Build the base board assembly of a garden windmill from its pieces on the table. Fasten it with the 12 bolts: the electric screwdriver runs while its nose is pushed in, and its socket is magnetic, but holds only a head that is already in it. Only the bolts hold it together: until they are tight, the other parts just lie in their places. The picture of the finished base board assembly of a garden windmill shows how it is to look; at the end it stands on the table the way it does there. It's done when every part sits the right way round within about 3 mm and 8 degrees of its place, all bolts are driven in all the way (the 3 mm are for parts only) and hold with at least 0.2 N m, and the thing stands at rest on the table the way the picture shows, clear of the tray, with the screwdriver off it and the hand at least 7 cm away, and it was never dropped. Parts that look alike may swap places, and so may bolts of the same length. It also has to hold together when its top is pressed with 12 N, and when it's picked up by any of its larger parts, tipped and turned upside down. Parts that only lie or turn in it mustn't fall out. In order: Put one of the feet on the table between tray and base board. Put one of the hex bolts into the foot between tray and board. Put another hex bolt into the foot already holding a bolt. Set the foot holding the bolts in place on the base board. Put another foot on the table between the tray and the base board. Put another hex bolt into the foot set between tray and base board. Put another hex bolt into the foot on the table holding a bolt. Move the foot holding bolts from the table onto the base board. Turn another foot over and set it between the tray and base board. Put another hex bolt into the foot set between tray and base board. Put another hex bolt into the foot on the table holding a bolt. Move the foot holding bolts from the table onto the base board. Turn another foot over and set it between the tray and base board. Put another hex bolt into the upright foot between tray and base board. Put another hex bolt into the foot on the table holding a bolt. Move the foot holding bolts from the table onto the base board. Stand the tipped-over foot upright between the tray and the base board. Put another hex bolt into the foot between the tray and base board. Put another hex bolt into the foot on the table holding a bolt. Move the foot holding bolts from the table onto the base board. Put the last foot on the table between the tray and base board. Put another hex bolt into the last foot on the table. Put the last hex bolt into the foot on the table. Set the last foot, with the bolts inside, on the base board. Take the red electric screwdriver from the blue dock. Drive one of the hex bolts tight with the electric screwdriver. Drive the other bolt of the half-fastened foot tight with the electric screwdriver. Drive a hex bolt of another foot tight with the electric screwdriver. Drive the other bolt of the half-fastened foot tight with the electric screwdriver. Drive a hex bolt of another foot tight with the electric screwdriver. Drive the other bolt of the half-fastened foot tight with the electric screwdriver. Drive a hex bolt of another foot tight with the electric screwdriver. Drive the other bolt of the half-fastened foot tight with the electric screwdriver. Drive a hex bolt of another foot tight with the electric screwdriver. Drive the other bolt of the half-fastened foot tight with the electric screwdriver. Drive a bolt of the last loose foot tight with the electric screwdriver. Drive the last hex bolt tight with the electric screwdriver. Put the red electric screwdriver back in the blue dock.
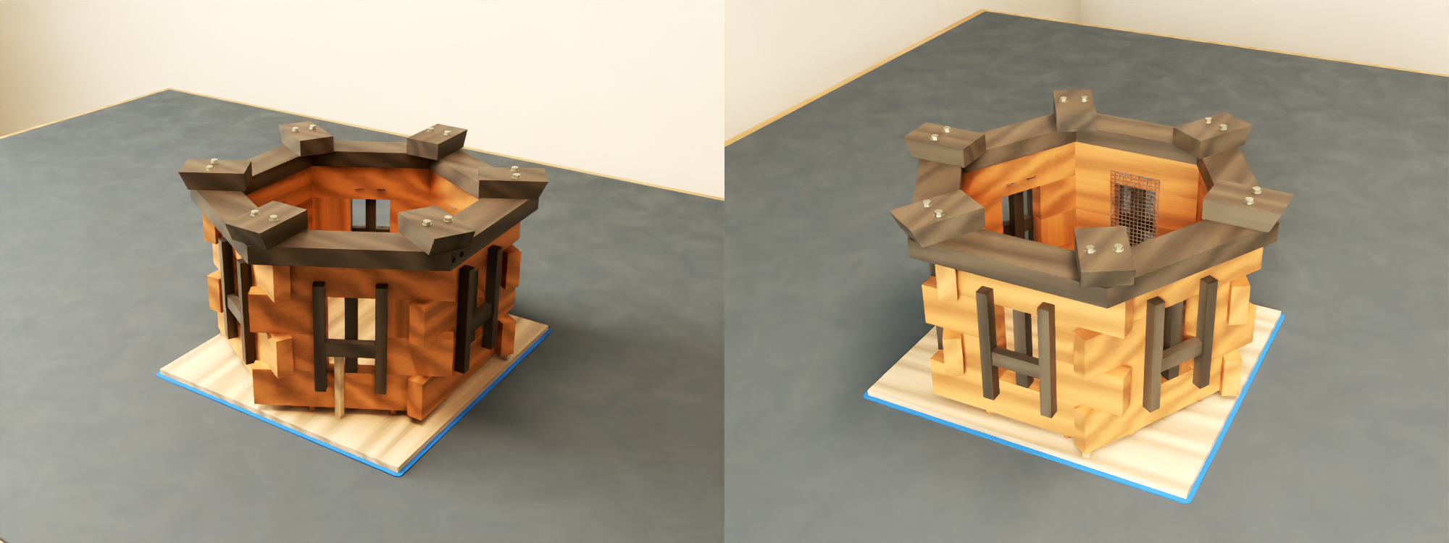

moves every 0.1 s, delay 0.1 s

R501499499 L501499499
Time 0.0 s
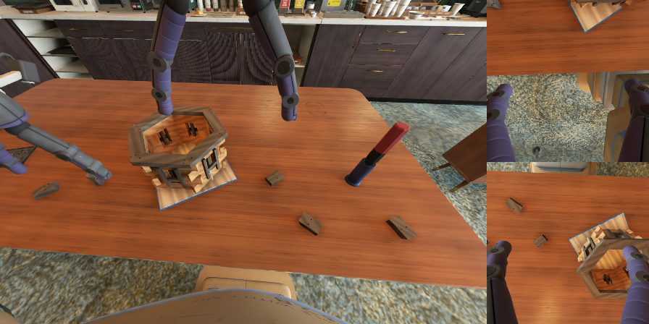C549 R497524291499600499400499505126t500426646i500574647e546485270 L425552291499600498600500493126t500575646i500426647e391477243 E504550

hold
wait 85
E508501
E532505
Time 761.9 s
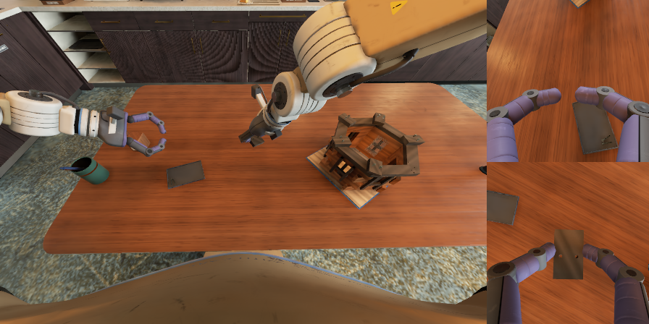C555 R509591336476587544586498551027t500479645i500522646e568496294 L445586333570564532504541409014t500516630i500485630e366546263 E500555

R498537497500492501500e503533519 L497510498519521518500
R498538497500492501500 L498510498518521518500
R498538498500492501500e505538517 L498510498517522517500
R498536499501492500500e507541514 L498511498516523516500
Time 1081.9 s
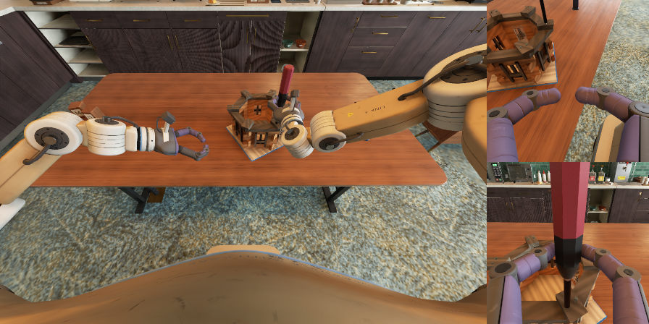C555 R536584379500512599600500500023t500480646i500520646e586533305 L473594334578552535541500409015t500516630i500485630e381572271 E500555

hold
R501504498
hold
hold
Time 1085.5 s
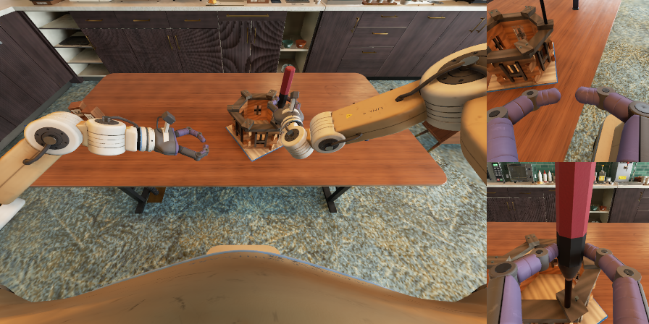C555 R536585379499512599600501500023t500483644i500523648e585533306 L473594334578552535541500409015t500516630i500485630e381572272 E500555

Rt500524489
R501504497i500462479
hold
hold
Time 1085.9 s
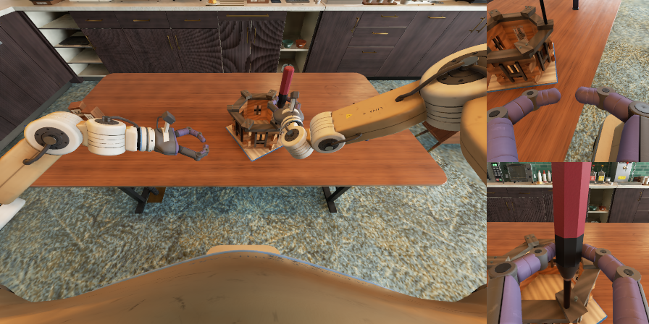C555 R536585379500512599600501500023t500480645i500520646e585533305 L473594334578552535541500409015t500516630i500485630e381572272 E500555

hold
hold
hold
R501504498
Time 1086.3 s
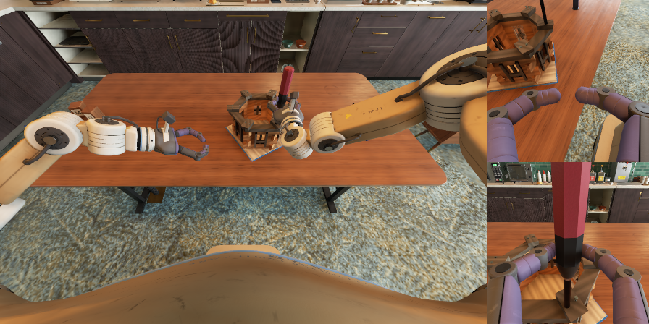C555 R536585379500512599600501500023t500480645i500520646e585533306 L473594334578552535541500409015t500516630i500485630e381572272 E500555

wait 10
R501502498
R501498498
R501491498
R500483499
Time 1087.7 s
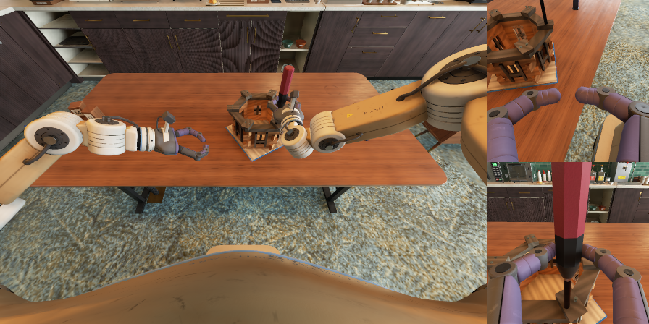C555 R536584379500513599600500500023t500480645i500520646e586533305 L473594334578552535541500409015t500516630i500485630e381572271 E500555

R502474500
R504463501
R507457503
R507455504
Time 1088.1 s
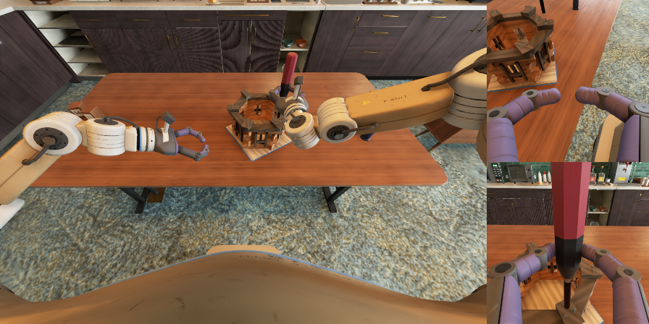C555 R537571380500513599600500500023t500480645i500520646e594531303 L473594334578552535541500409015t500516630i500485630e381572271 E500555

R507460504
R506470503501500500500
R504481501
R502490500
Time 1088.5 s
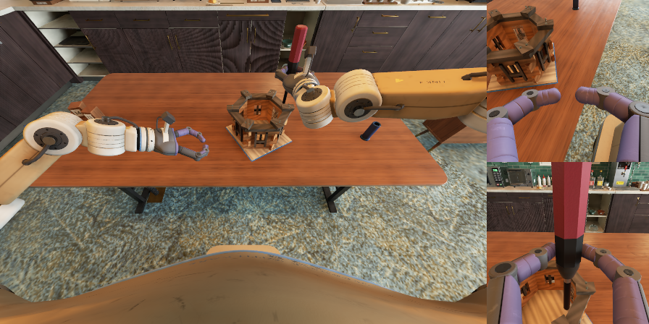C555 R540559381500513599600500500023t500480645i500520646e600532300 L473594334578552535541500409015t500516630i500485630e380572271 E500555

R501495499
hold
hold
hold
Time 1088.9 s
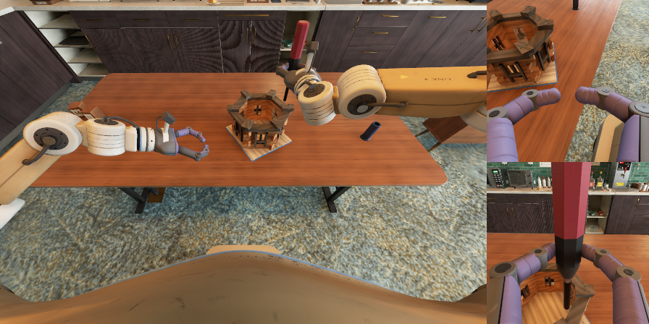C555 R540558381500513599600500500023t500480645i500520646e601532300 L473594334578552535541500409015t500516630i500485630e380572271 E500555

hold
R500503498 L500503499e503507501
R500511498e491497503 L501511499e506518501
R501519498e488499504 L501519498e507529501
R501521499e488506503 L500523498e506533502
